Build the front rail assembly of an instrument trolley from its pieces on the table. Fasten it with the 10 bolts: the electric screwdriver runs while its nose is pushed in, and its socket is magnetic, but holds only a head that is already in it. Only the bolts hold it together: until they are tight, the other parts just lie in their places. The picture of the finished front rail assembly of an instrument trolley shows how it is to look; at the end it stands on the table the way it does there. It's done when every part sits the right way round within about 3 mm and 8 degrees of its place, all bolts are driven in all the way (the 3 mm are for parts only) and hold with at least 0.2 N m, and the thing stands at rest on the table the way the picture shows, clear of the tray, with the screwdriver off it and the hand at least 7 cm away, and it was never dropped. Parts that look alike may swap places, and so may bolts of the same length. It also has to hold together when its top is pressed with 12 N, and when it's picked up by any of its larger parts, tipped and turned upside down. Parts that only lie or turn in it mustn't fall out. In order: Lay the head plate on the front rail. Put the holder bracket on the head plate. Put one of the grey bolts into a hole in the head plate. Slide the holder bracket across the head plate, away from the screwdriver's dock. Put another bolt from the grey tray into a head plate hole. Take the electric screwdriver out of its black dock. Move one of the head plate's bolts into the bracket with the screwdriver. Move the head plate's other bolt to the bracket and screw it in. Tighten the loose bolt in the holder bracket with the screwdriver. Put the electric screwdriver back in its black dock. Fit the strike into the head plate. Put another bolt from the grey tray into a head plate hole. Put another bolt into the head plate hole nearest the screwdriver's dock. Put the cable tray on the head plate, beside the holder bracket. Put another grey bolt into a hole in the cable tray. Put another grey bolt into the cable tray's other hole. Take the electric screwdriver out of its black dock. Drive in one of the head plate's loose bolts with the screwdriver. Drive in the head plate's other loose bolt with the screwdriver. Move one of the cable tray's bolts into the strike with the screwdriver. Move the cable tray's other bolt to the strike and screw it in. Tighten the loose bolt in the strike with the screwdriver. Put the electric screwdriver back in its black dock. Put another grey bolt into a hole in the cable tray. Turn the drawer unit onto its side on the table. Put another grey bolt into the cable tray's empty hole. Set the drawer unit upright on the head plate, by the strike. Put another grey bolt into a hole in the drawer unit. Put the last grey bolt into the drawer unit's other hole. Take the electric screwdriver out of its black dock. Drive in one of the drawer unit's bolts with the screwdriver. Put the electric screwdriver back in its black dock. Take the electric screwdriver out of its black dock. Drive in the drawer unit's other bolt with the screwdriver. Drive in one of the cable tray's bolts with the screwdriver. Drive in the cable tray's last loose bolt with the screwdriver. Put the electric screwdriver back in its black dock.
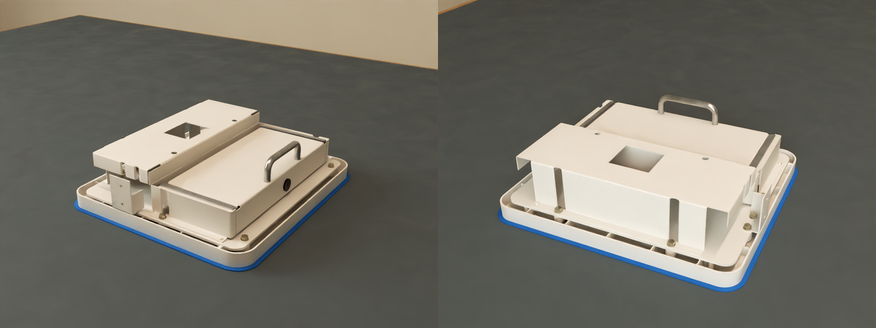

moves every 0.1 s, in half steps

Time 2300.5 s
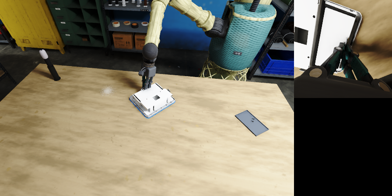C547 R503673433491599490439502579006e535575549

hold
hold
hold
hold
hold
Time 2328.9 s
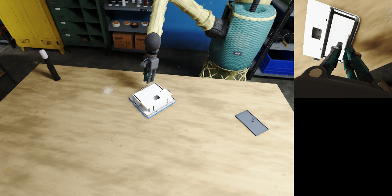C547 R508657432492599490439503579016e538569552

R583478474
R588494468
R582496466e523478469
R561496473
R539498482
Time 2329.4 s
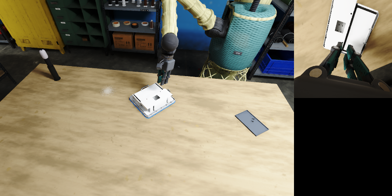C547 R528655425491599490439502579016e544563546

R520500491
hold
hold
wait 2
R502498500
hold
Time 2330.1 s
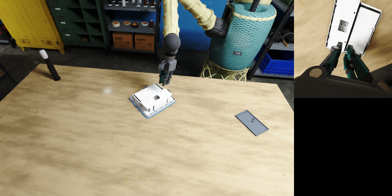C547 R529655424492599490439503579016e545562545

hold
B500500501
R508500492500498500500 B500500509
R525500473500494500500 B500500524
R551500446500492500500e518500451 B500500540
R569500433500490500500 B500500552
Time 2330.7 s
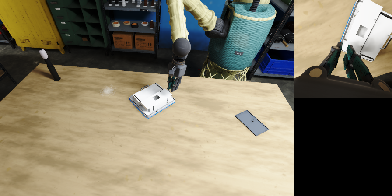C547 R546656407493599489431503572016e550562529

R571498437500488502500 B500500561
R564498451500490502500e530502451 B500500568
R552498466500492500500 B500500570
R533498482 B500500569
R506498498 B500500562
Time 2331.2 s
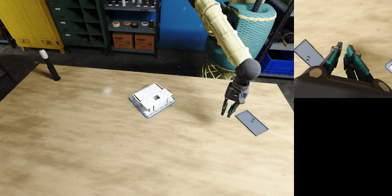C547 R608656366497599488411502546016e575562483

R479498511498502500500 B500500551
R451498522498506500500 B500500539
R429500529500510498500 B500500523
R412500534500512498500e442504545
R408498536500512500500
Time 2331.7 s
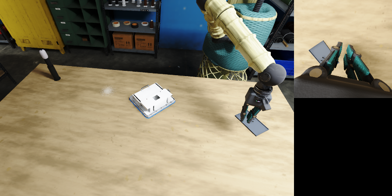C547 R620656361497599488409503541016e578562475

R430498531500510500500
R463498518
R484498507500502502500e485504511
hold
hold
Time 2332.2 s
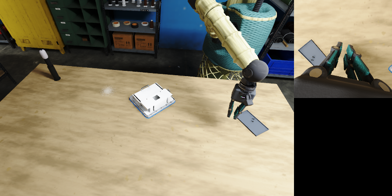C547 R609656365497599487411503545016e571563481

hold
hold
hold
hold
hold
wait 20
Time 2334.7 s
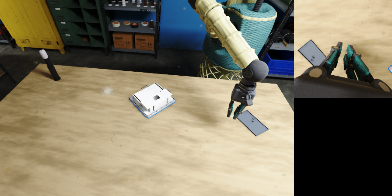C547 R609655365496599487411503545016e572563481

R504500502500502502500
R510500504498510506500
R520502507496518510503
R530504507493524514503
R534508510493530518503
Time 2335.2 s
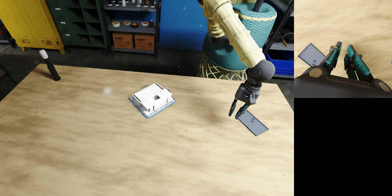C547 R613657367486598485419497558019e579557481

R534508510493532520495e581456486
R532508509493532518500
R530510507493532518500
R532510507493532520500
R534510508493532520500
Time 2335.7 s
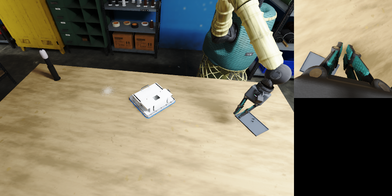C547 R622660369464592486441489580014e604546476

R532508507493530518500e593484474
R530508507495532518503
R532508507495532518500
R534510508493532518496
R532512509493532518500e587506474
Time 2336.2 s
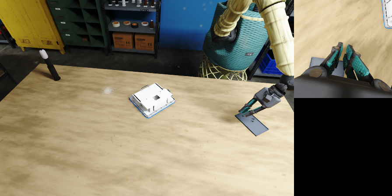C547 R630662371446584494470488595011e630543469

R532510509493532520500
R532510509495530520500
R534510510495530520500e579522474
R530510509495532520500
R532512509497532520500
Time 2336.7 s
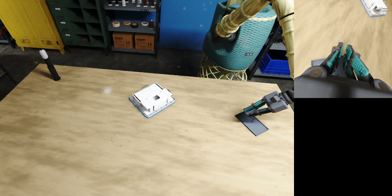C547 R638665374432573508502490600012e653548462

R536512508497530520503
R534514508497530520503
R532514507499532520503e560548467
R532510505501530522503
R534508506503530522503
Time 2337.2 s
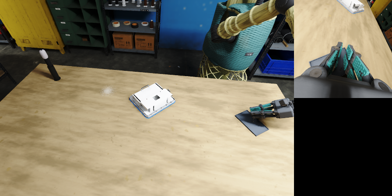C547 R647668376424559528532495595015e671560455

R534510508503532520495e544556466
R534514508503532520500
R532520507505530520500
R530524505505524516500
R516528503504514510500
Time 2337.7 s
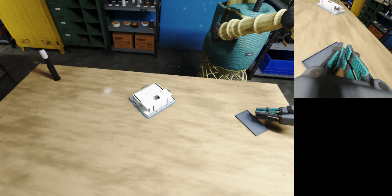C547 R656673378426545550555499583010e682575446

R502524502e499524484
R500514502
hold
hold
hold
hold
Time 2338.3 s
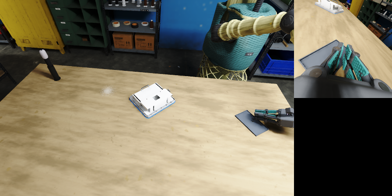C547 R656676378426544551556499583010e682578444

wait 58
R500500500
R498508500
R496514500
R494516500
R496512500
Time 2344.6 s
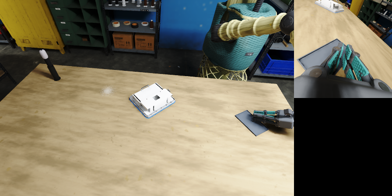C547 R655678378426544551556499583010e682580443

R500506500
R502502498
R500500500500500500490
hold
R500498500
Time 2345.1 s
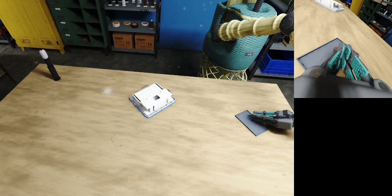C547 R655679378426544551556499583006e682581443

hold
hold
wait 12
R500492500
R500478500498502498500
R500470500491502488500
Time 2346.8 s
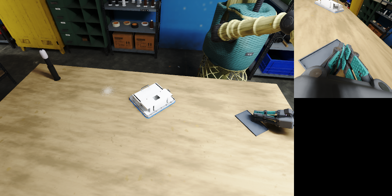C547 R655676378427546551557499582006e682579443

R500472500483500477500e461442524
R502474502481500471500
R502476500479500469500
R502476500479500469500
R502476500479500471500
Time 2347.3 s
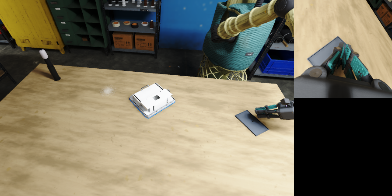C547 R656670378443572539556499583006e670563452

R502478500479500469500e436444535
R502478498479502469500
R502478498479502469500
R504478498479500471500e428458537
R504480498481500473500
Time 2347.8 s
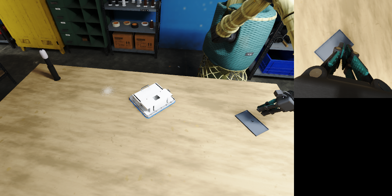C547 R657664377465591524556500583006e653549461

R502484500487500479500
R500492502493500488500
R502496500496500494500
hold
hold
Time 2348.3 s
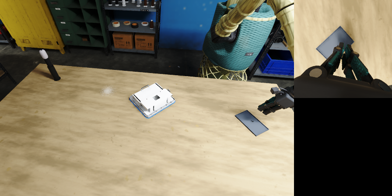C547 R657663377473594519556499583006e645545465

hold
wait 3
B500500498
R490500504500502500500 B500500489
R466500508500506500500 B500500475
R435498517500508500500e463490512 B500500460
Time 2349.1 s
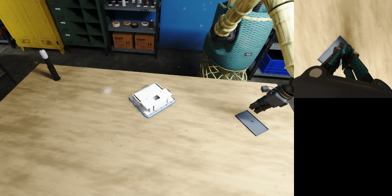C547 R642663381474594521563499578006e640545468

R419498526500512500500 B500500447
R422498530500512500500 B500500438
R437500529500510500500e463492520 B500500432
R457498524500506500500 B500500430
R477498515500504500500 B500500434
